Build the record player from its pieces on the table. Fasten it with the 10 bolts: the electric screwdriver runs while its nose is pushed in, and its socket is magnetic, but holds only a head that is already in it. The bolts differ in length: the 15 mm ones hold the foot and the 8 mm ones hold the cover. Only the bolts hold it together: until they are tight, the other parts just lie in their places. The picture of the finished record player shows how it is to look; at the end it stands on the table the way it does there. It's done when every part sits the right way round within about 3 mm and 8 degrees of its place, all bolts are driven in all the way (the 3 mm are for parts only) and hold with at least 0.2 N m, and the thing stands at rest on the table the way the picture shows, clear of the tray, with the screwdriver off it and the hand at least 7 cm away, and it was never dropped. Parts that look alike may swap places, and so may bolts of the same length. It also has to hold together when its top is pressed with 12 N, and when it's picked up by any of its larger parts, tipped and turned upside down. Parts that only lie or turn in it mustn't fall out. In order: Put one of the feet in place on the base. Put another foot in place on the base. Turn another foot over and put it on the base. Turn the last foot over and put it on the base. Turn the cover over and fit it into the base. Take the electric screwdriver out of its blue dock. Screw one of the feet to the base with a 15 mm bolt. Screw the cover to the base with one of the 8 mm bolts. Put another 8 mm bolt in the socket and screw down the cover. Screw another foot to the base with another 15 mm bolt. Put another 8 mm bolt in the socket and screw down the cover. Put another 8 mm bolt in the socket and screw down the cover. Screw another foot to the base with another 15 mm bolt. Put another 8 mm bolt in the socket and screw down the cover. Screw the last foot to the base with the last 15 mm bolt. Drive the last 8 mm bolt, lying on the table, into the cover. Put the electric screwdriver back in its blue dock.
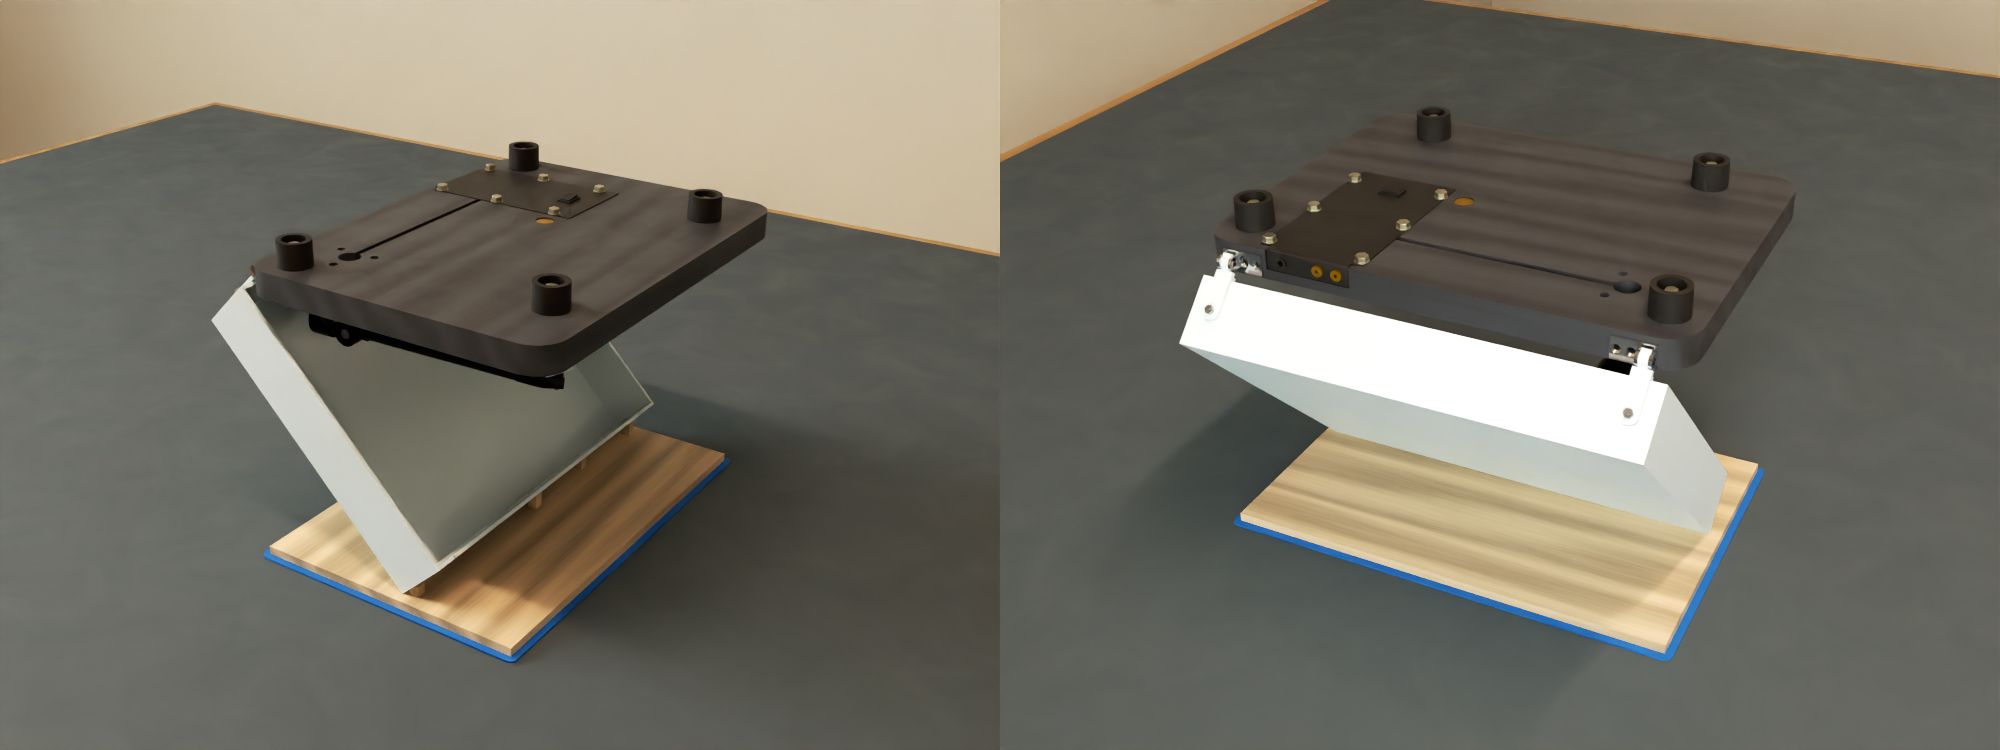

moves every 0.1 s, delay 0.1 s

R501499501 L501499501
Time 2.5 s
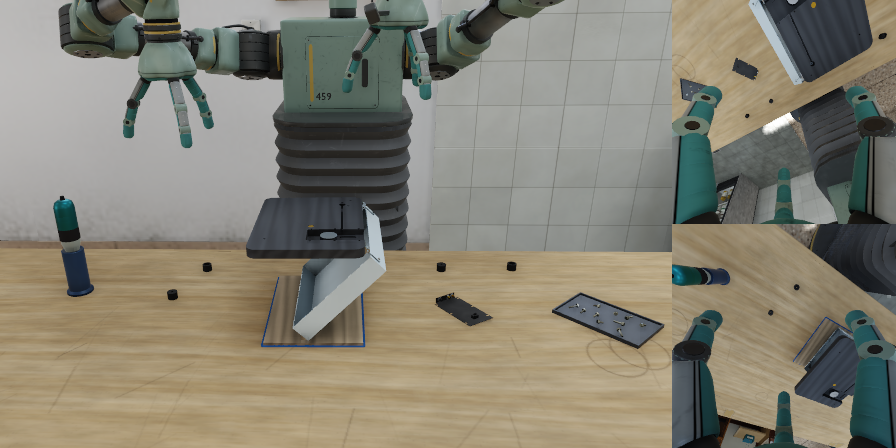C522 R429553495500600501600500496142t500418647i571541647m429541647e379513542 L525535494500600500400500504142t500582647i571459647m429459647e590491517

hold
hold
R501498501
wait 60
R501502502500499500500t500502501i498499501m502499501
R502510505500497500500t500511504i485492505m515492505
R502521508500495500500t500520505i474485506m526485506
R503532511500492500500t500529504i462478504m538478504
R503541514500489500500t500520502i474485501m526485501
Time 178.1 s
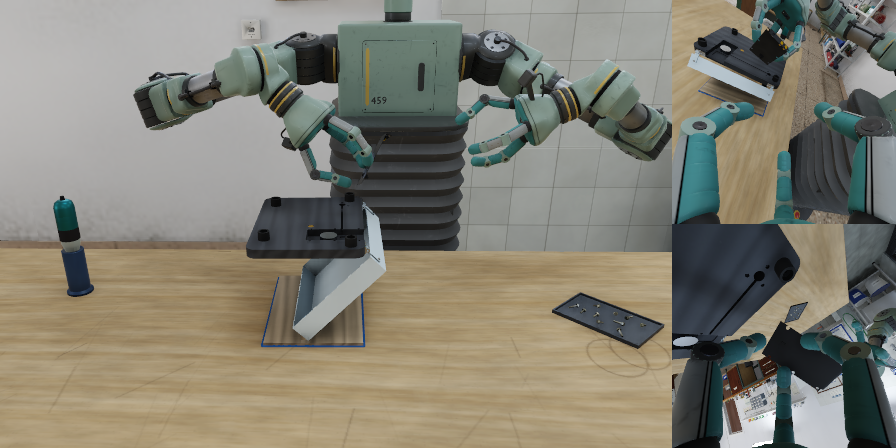C522 R508568482567572483573438528045t500469646i527514645m474515645e415544533 L563562500412546506465425556078t500547647i540477646m459477646e660563541

R490501481505506522500 L524499497497502477500
R490501481505506522500m503498500 L524499497497502477500
R490500481505506523500t500502500i496499499m504499499 L524498497497502477500
R490501481505506523500i496499499m504499499 L524499497497502478500
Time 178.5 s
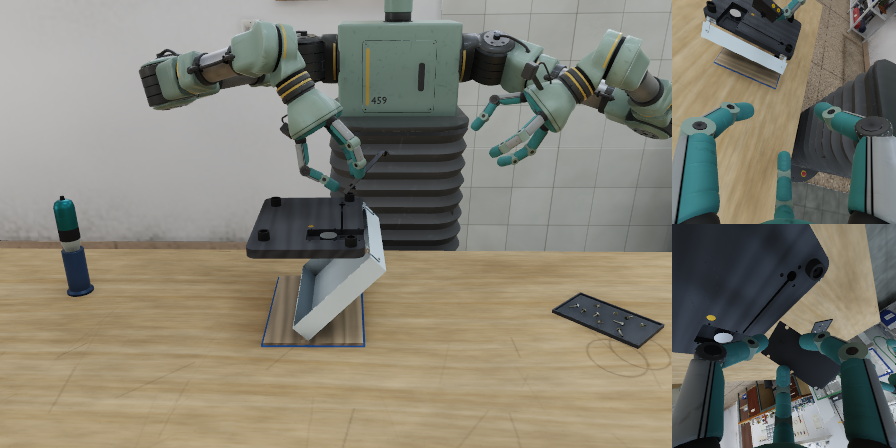C522 R504569475545588485589458519041t500471646i525514646m475513646e423533525 L572563499427568506448439560078t500547647i540477646m459477646e661551538

R490501482505506523500t500503500i495498499m505499499 L523499497497502478500
R490502482505506522500m505498499 L523499498497502478500
R490502482505506522500t500498501i501501501m499502501 L523499498497502478500
R491503483505506522500 L523499497497501477500
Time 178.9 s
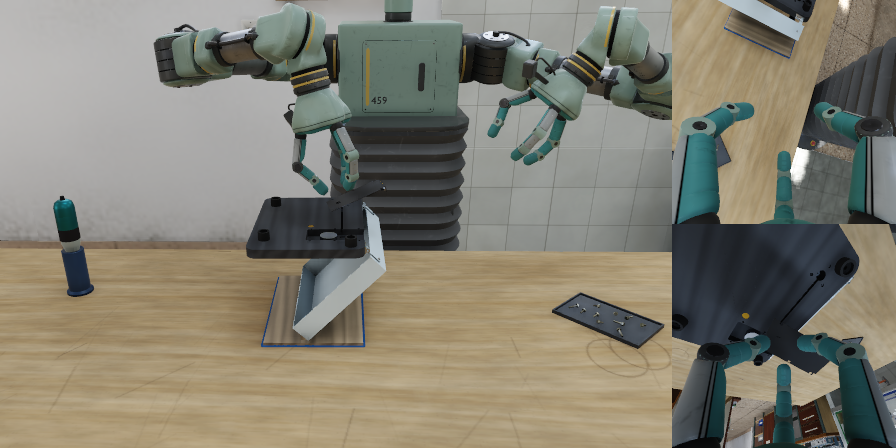C522 R499570469519597488598482510034t500474646i521512645m479512645e434522518 L581563498448585505436456563078t500547647i540477646m459477646e661542535

R492503484505506523500 L523500497497502477500
R493504486504506523500 L523500497497502477500
R494504487504506523500 L523500498497502478500
R494504489504505522500 L522499498497502478500
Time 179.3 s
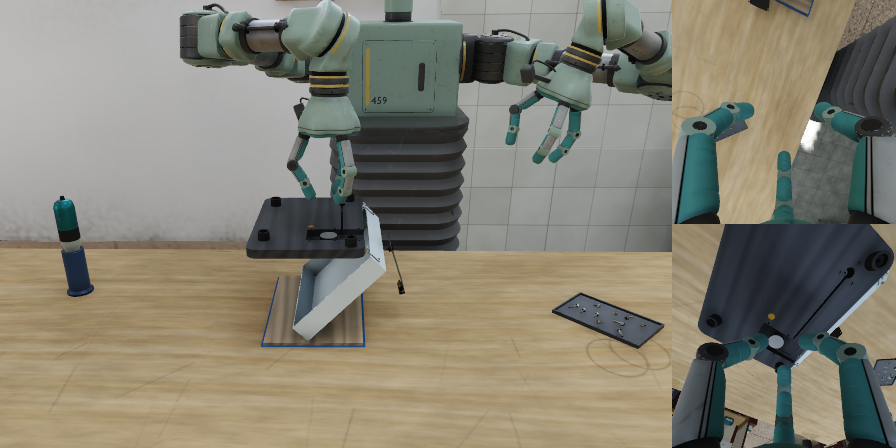C522 R496572463492599494600508503041t500471647i525514646m475515646e449514512 L590564496472596503428477565078t500547647i540477646m459477646e659532532

R493506488504505518500 L521499498497502479500
R492510488503503512500 L519499498497502481500
R493515490502502508500 L513499499498501487500
R495517494501501506500
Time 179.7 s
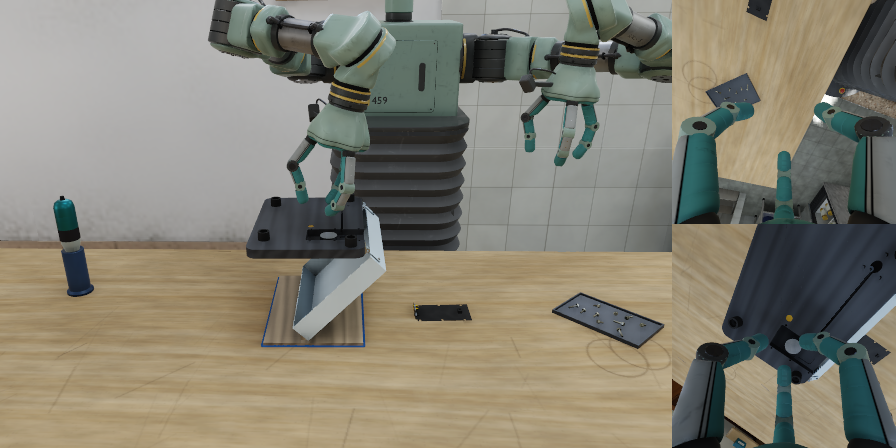C522 R493575458472596500596528498042t500471647i525514646m475515646e460512509 L599565495496600500426497568078t500547647i540477646m459477646e657525531

R498513498
R499507500 L499499502500500499500
hold
hold
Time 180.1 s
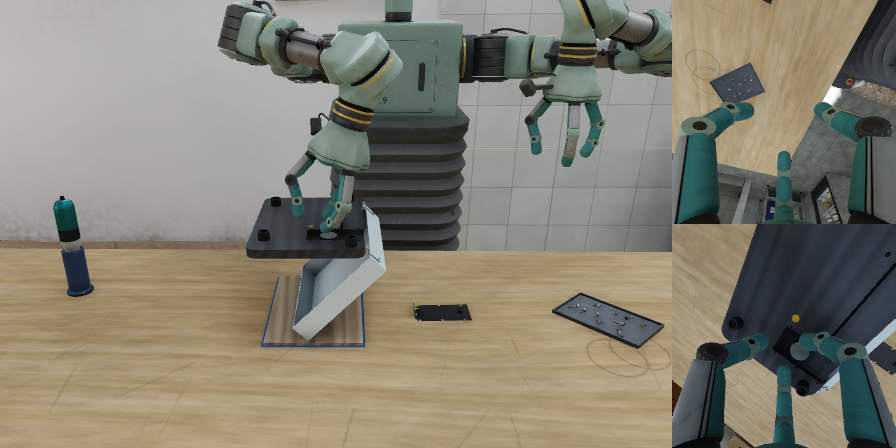C522 R492579457468595501595532498042t500471647i525514646m475515646e462515508 L600565495500600500426500568078t500547647i540477646m459477646e657524531

hold
hold
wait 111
R499494501 L495502499500498501500
R499488501 L489508495501496501500
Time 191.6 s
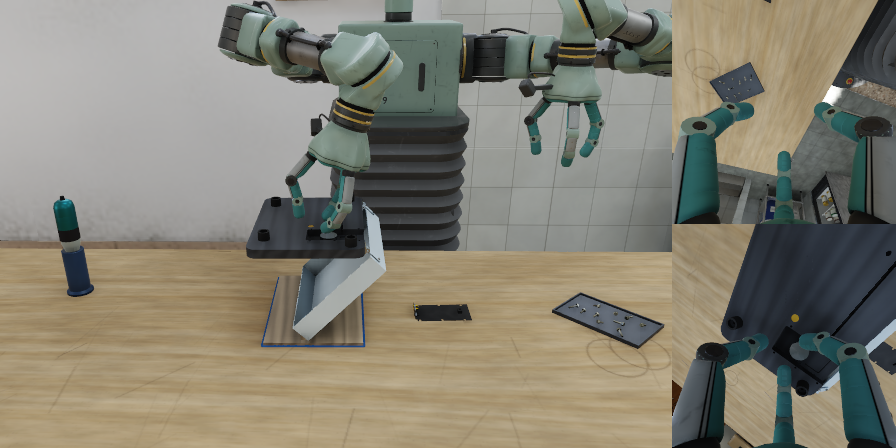C522 R492579457468595500595532498042t500471647i525514646m475515646e462514508 L599565495500600500426500567078t500547647i540477646m459477646e657524530

R499480501 L480516490501493503500
R499475501 L472523486502490504500
R499474501 L466529482502487505500
R499477501 L461532479502486506500t500499500m501500500e472534475
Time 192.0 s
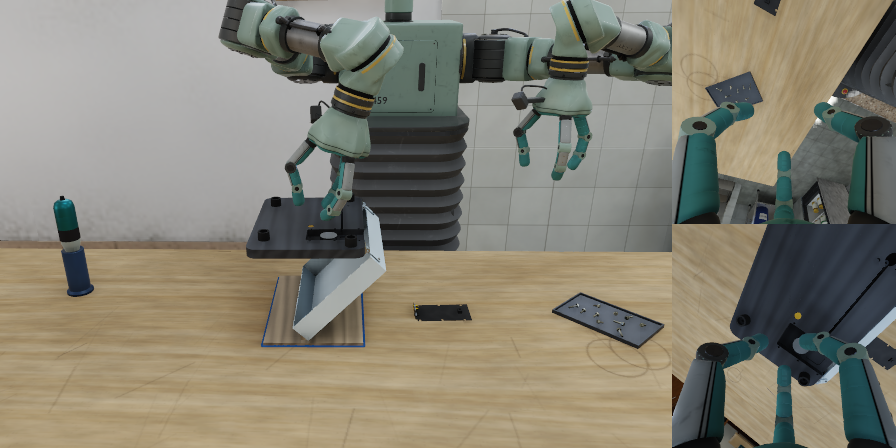C522 R493572457468595500595532498042t500471647i525514646m475515646e463510509 L591572490495600502419495559078t500547647i540477646m459477646e652530524

R499485502 L459534478502485506500
L458535478502485506500i499500500
L458535479502484506500
L458536479502484506500
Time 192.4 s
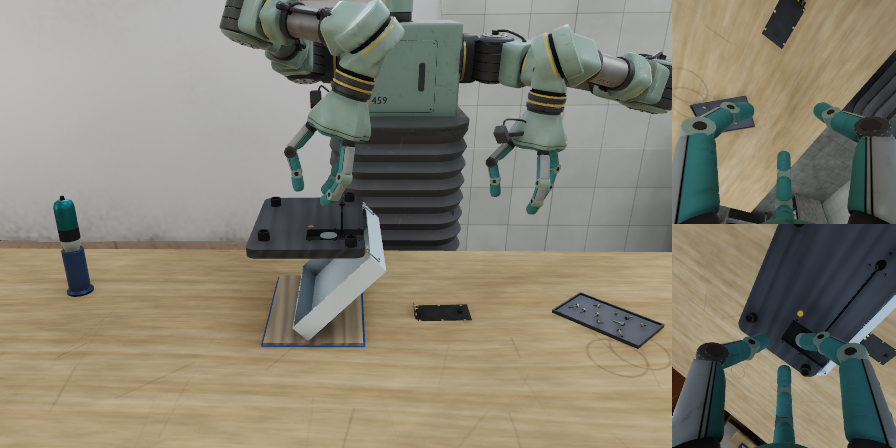C522 R493568457468595500595532498042t500471647i525514646m475515646e464507510 L577585482488599504411487543077t500546647i540477646m460477646e642542517

L458535479502484507500
L458536479502485507500t500499500i499501500m501501500
L458536479502485507500t500496500i496503500m504503500
R499499501 L459536479501484507500t500495499i494504499m506504499
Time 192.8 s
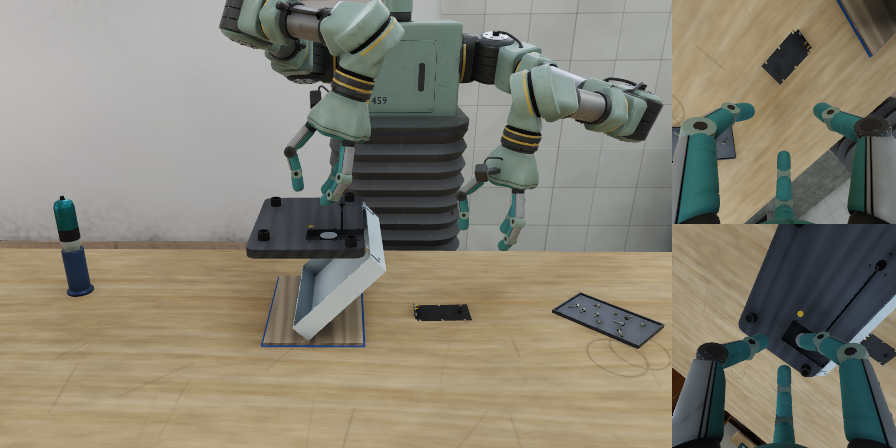C522 R493568457468595500595532498042t500471647i525514646m475515646e463507510 L562597474479598504406479525074t500545647i539477647m461477647e630553512

L463535481501485506500t500500499i501500500m501500500e466535496
L470533484501486505500t500502500i502499500m498499500
L477532489501490504500
L484531492500493503500
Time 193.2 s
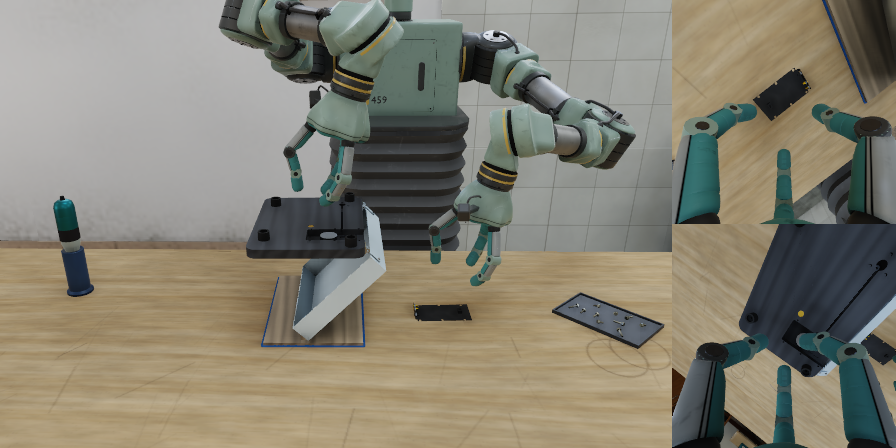C522 R492568457468595500595532498042t500471647i525514646m475515646e463507510 L550609468473596502404472509073t500545646i538478646m462478646e620564511

L490528496
L495523499500498501500
L499516500
L500508501
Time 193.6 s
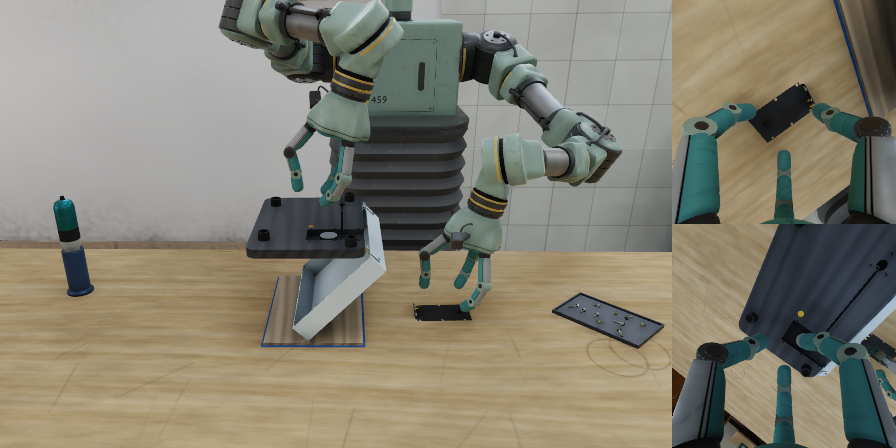C522 R492568457468595500595532498042t500471647i525514646m475515646e463507510 L548619466471596502404471505073t500545647i538478646m461478646e617570512

hold
hold
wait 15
L500499502
L500504502
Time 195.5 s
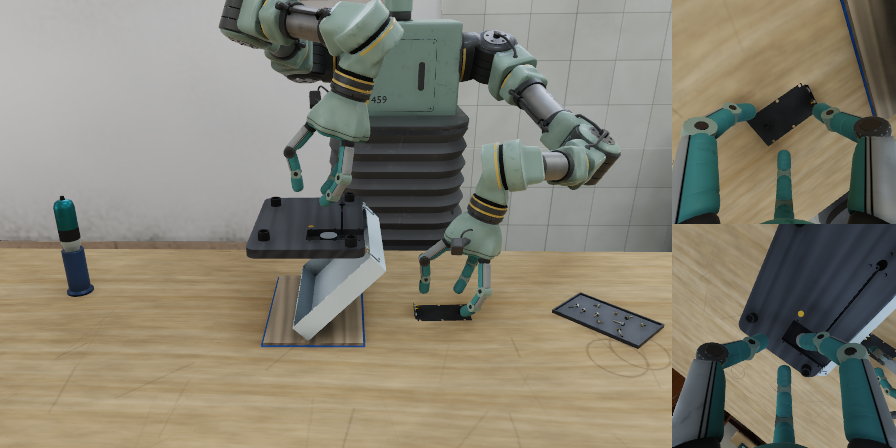C522 R492568457468595500595532498042t500471647i525514646m475515646e463507510 L548619466471596502404471505073t500545647i538478646m461478646e617570513

L499510503499499500500
L499514503
L499513503t500497500i497502500m503501500
L499508502m503502500
